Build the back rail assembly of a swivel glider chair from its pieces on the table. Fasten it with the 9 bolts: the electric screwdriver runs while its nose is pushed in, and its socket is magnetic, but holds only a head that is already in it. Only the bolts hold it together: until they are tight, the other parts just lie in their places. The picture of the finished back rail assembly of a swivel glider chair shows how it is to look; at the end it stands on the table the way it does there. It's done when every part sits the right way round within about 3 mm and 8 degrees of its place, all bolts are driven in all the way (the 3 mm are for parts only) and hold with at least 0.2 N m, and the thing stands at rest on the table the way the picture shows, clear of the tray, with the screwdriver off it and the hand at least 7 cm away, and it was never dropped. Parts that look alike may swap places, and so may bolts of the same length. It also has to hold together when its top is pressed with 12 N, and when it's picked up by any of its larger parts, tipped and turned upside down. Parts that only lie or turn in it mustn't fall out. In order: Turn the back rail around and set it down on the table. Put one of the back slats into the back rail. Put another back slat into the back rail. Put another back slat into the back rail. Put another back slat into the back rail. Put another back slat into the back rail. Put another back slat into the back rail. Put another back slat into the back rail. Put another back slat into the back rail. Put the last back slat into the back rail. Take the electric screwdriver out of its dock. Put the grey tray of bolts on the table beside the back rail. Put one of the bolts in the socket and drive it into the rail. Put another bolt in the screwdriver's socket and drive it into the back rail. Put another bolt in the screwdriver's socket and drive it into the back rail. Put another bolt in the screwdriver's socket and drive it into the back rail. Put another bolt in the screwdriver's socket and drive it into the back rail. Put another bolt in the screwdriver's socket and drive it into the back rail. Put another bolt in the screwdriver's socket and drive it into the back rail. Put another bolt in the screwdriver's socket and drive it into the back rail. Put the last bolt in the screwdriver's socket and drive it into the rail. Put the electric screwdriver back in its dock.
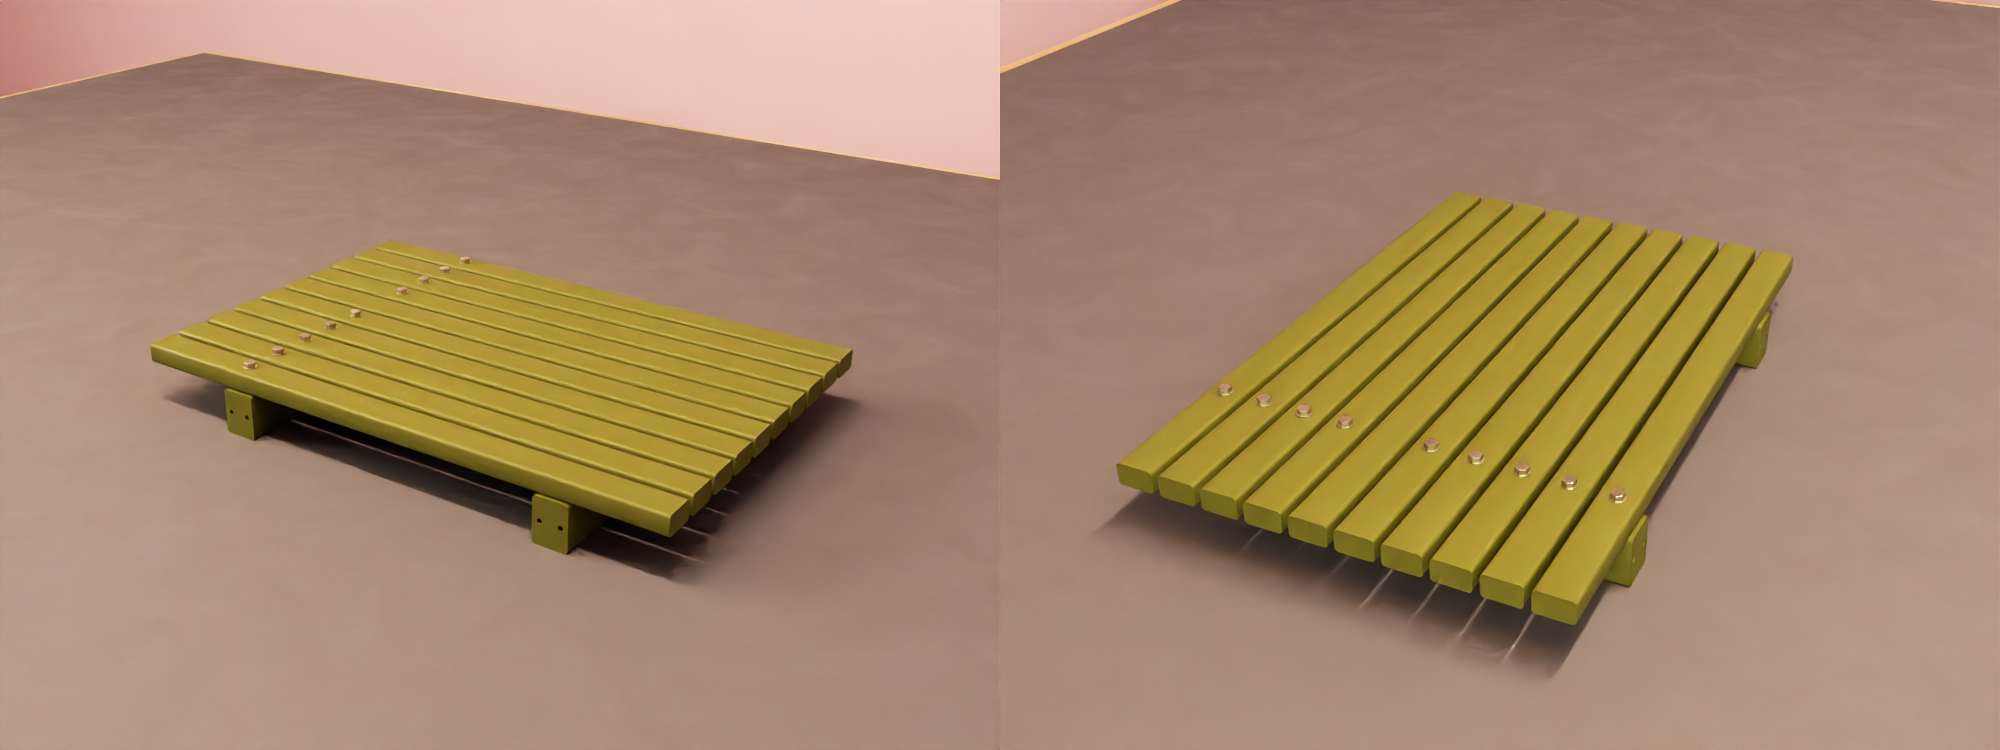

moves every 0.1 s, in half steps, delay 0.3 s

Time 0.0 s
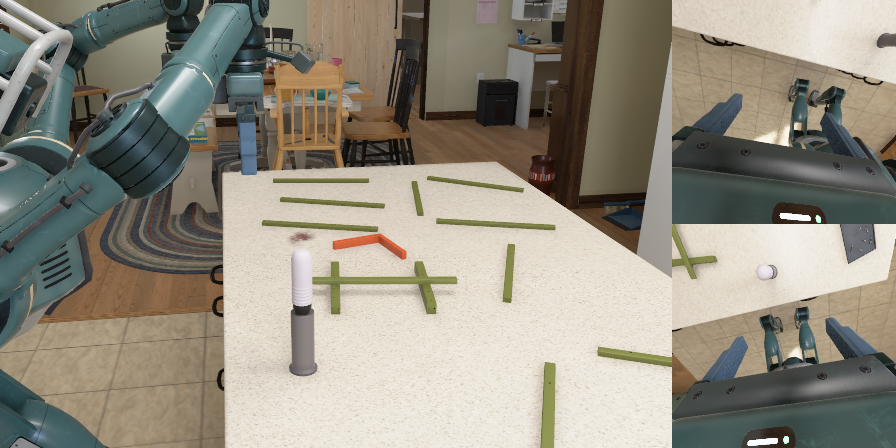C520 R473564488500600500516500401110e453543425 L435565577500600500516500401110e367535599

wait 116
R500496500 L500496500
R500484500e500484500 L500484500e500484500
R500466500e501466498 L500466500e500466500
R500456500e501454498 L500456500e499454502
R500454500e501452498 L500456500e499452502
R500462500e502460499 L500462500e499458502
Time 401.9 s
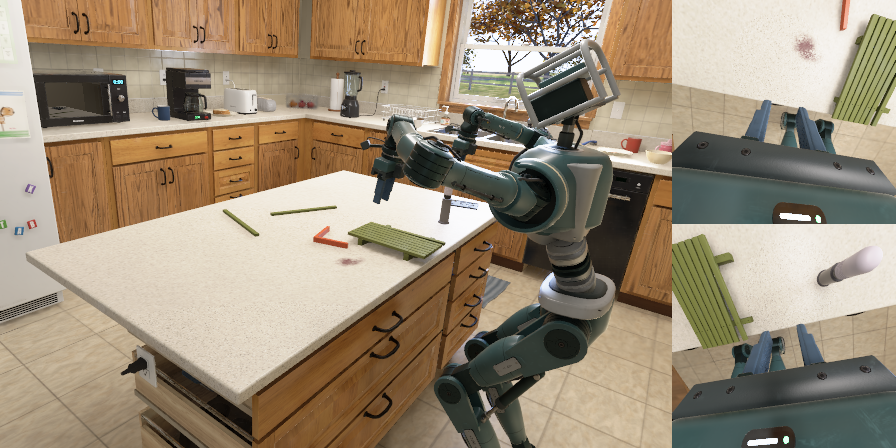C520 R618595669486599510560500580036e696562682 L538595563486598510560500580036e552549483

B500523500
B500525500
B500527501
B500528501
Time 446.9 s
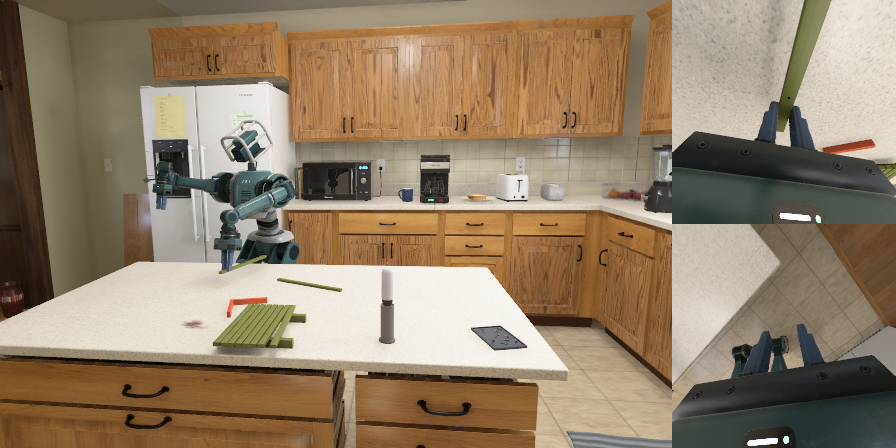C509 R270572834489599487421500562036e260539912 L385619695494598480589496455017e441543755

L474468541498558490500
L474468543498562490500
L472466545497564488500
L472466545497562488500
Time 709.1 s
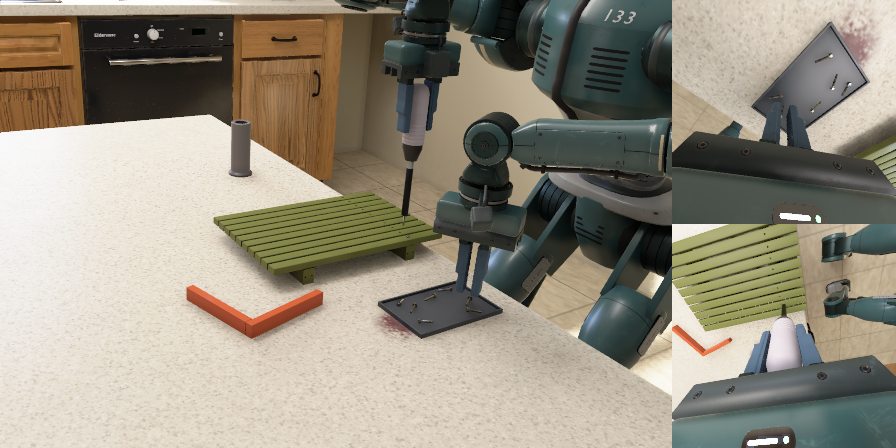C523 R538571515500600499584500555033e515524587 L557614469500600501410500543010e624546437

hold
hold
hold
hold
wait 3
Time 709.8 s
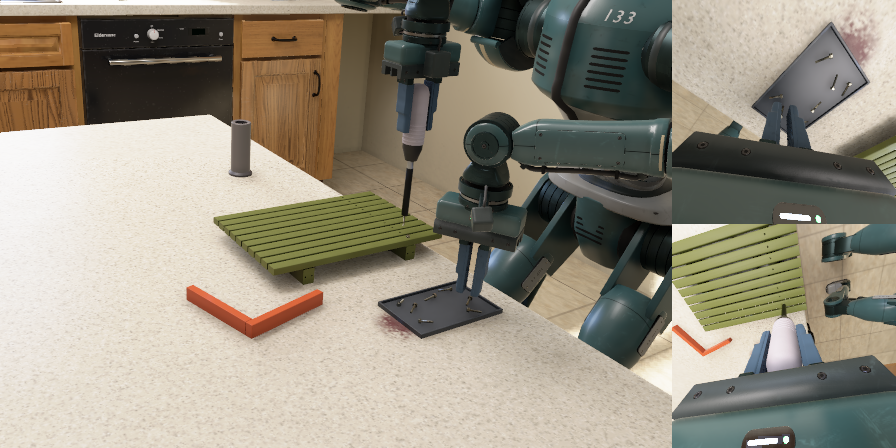C523 R538571515500600499584500555033e515524587 L557614469500600501410500543010e624547437

hold
hold
hold
hold
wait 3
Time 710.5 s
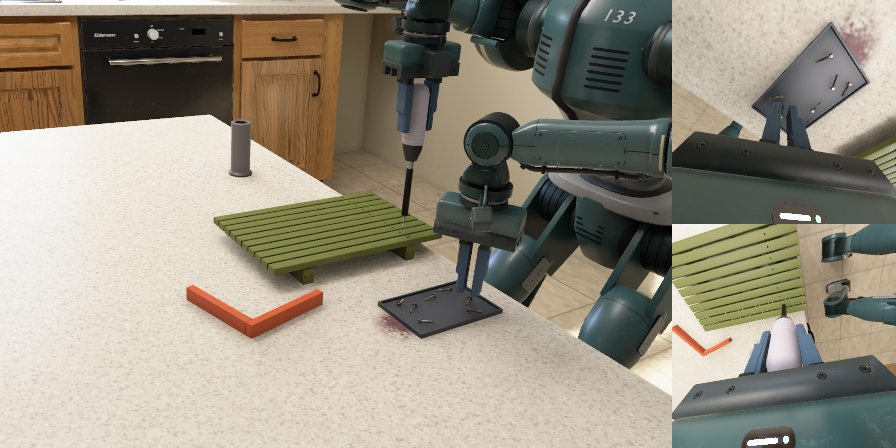C523 R538571515500600499584500555033e515524587 L557614469500600501410500543010e624547437

hold
hold
hold
hold
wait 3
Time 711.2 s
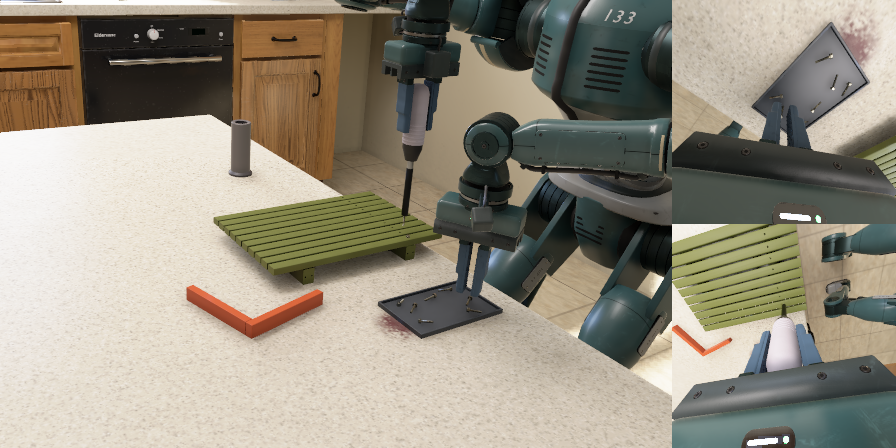C523 R538571515500600499584500555033e515524587 L557614469500600501410500543010e624547437

hold
hold
hold
hold
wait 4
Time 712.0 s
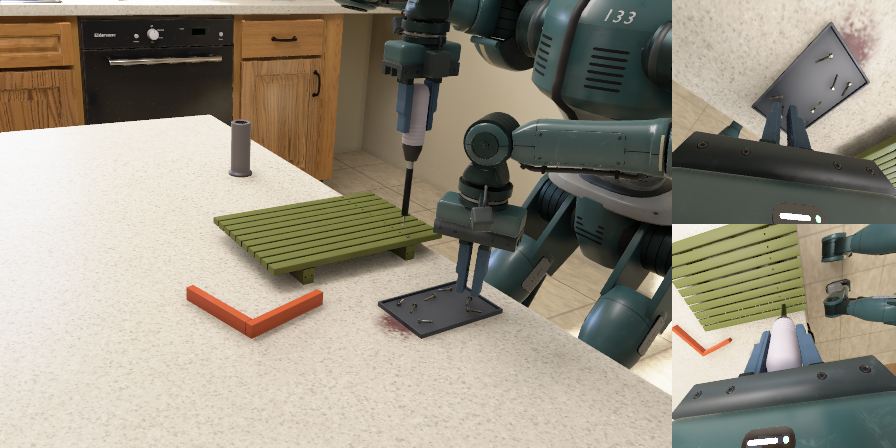C523 R538571515500600499584500555033e515524587 L557614469500600501410500543010e624547437

hold
hold
hold
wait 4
R497500498
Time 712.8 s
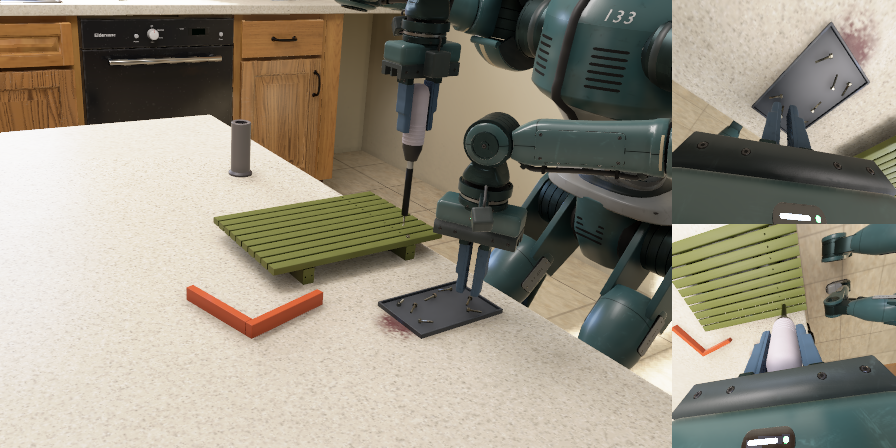C523 R538571515500600499584500555033e515524587 L557614469500600501410500543010e624547437

R495504493
R493506492
R494504495
R498504499
R500506500
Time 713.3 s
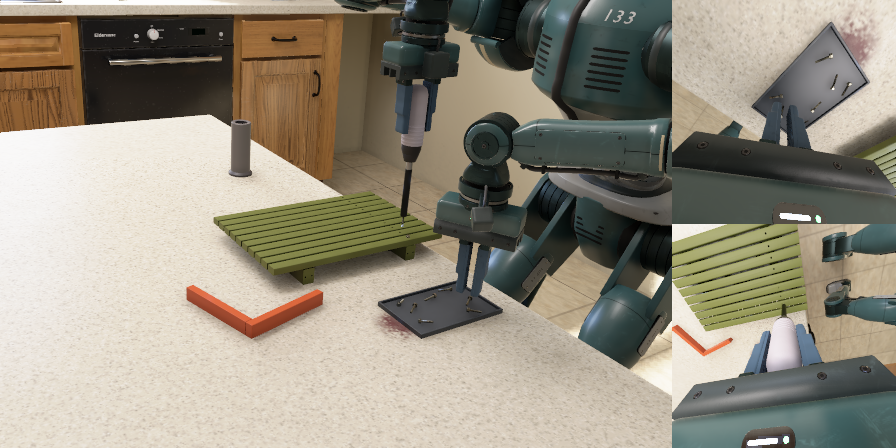C523 R537571514500600499584500555033e515525586 L557614469500600501410500543010e624547437

R500506500
R500506500
R500506500
R500504500
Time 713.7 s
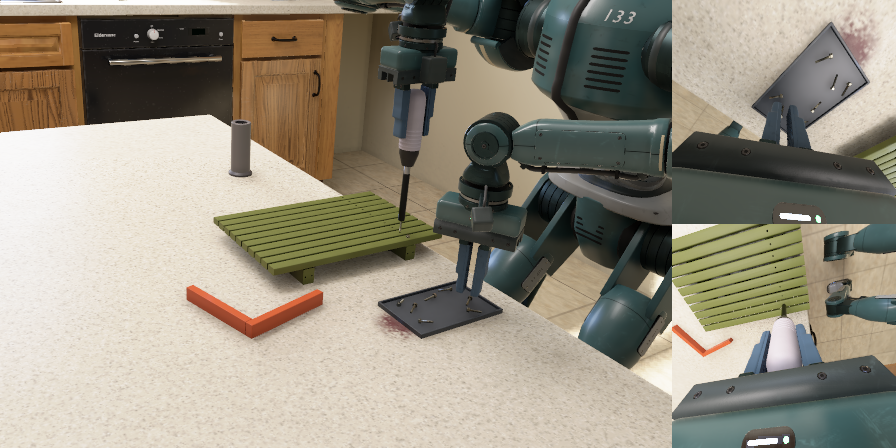C523 R536573513500600499584500555033e515525586 L557614469500600501410500543010e624547437

R500504500
R500504500
R500502500
R500502500
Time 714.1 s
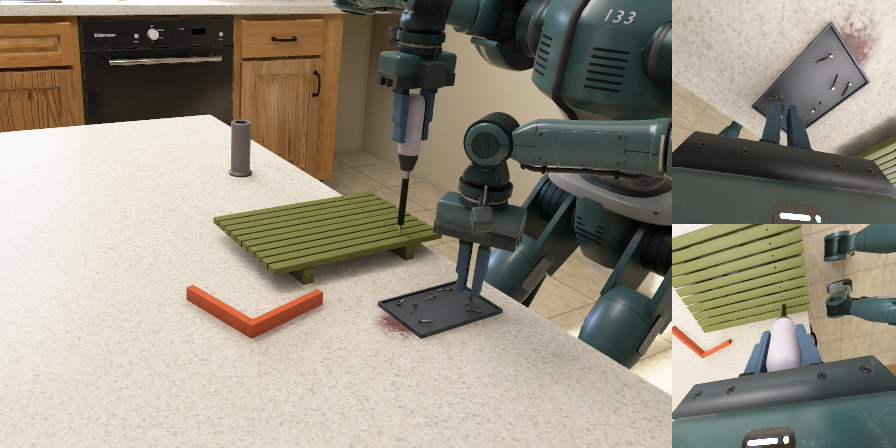C523 R536574513500600499584500555033e514526586 L557614469500600501410500543010e624547437

R502502501
R502502501
R500502500
R498502499
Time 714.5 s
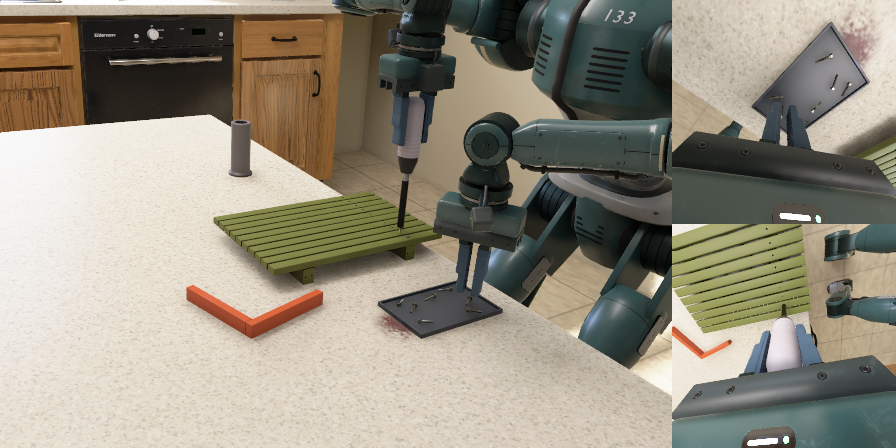C523 R536575513500600499584500555033e514527586 L557614469500600501410500543010e624547437

R500504500
R500498500
hold
hold
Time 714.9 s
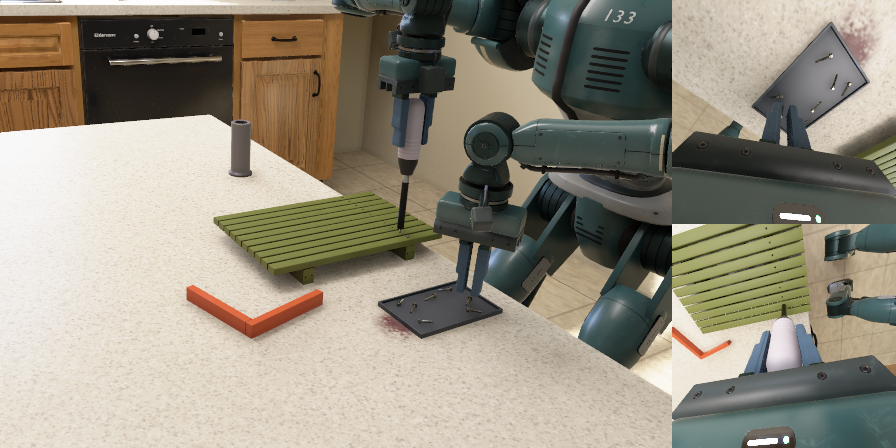C523 R536576513500600499584500555033e514527586 L557614469500600501410500543010e624546437

hold
hold
hold
hold
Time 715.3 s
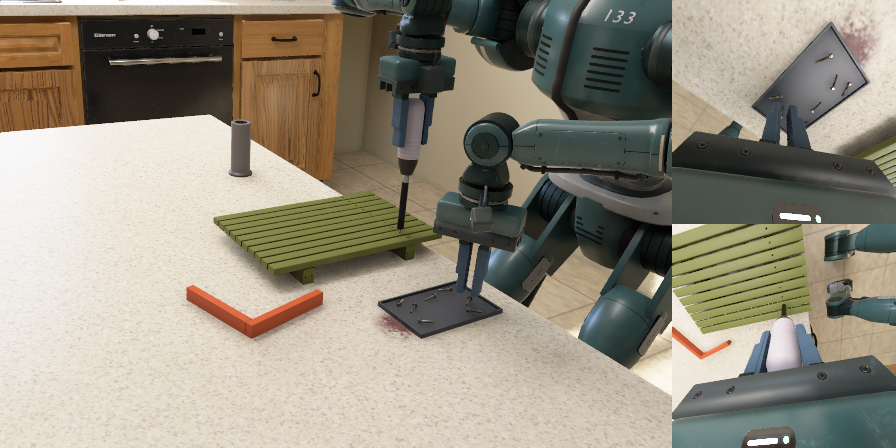C523 R536576513501600499584500555033e514527586 L557614469500600501410500543010e624547437

hold
hold
hold
hold
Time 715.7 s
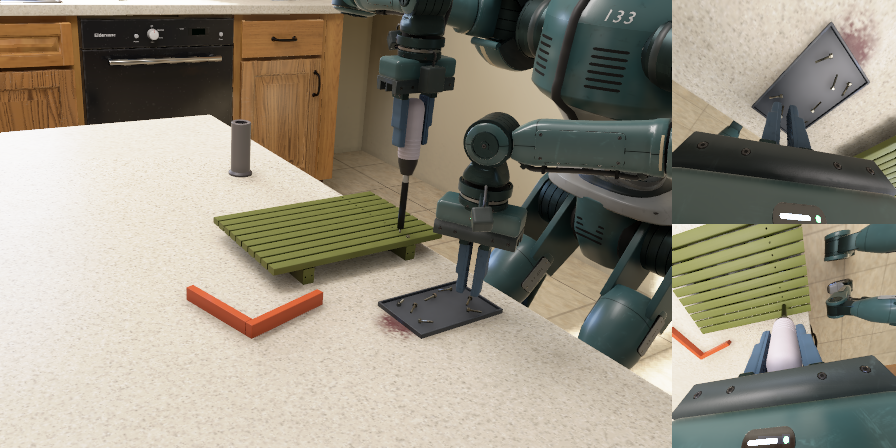C523 R536576513500600499584500555033e514527586 L557614469500600501410500543010e624547437

hold
hold
hold
hold
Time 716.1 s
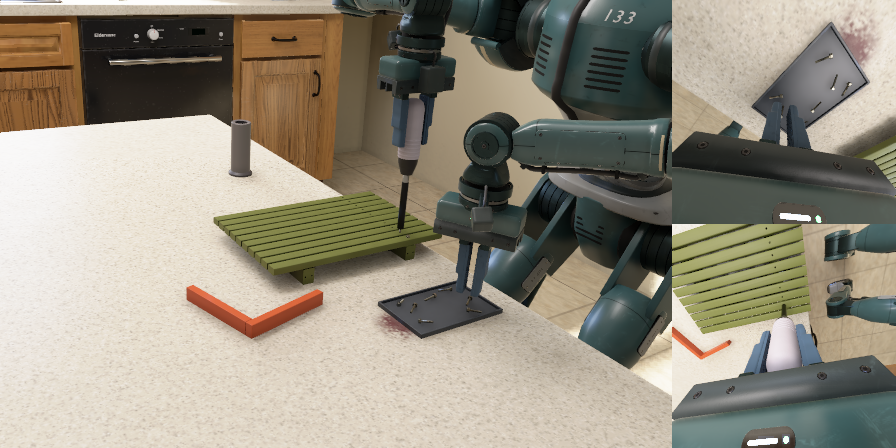C523 R536576513500600499584500555033e514527586 L557614469500600501410500543010e624547437

hold
hold
hold
hold
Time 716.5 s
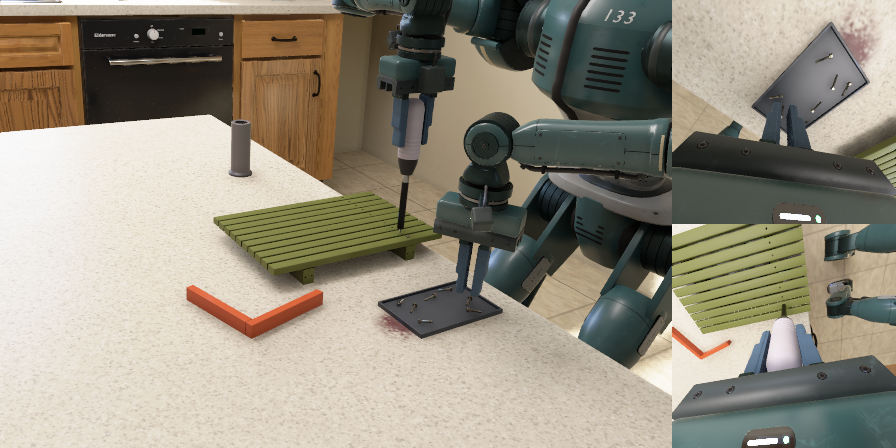C523 R536576513500600499584500555033e514527586 L557614469500600501410500543010e624547437

R500504500
R500510500
R500512500
hold
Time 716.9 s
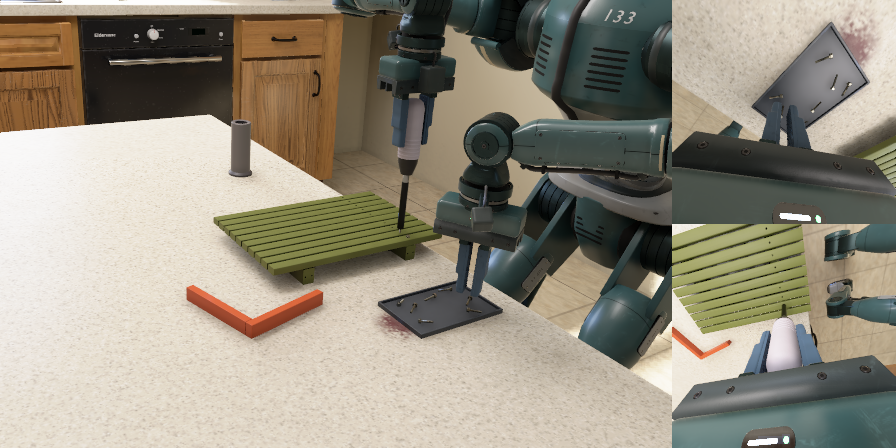C523 R536576513500600499584500555033e514527586 L557614469500600501410500543010e624547437

hold
hold
hold
R500510500
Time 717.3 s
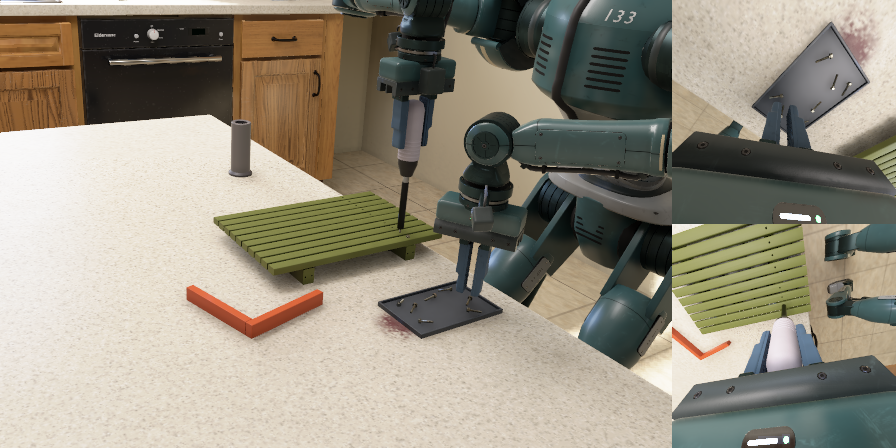C523 R536576513500600499584500555033e514527586 L557614469500600501410500543010e624546437

hold
hold
hold
hold
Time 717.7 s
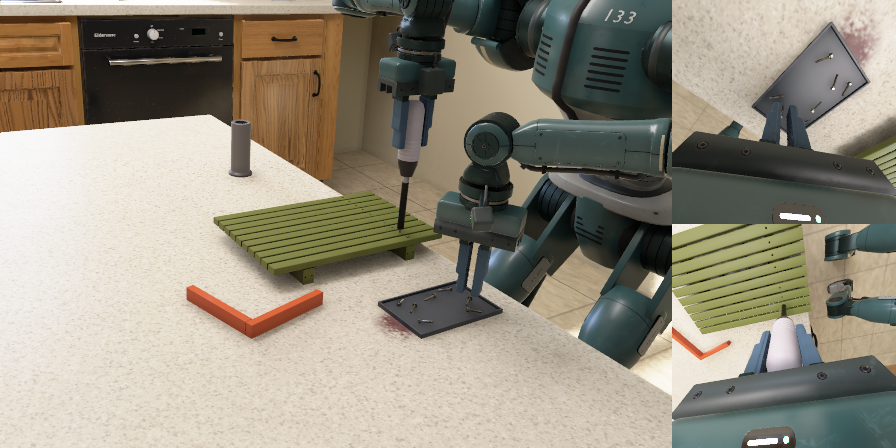C523 R536577513500600499584500555033e514528586 L557614469500600501410500543010e624547437

R500510500
hold
hold
hold
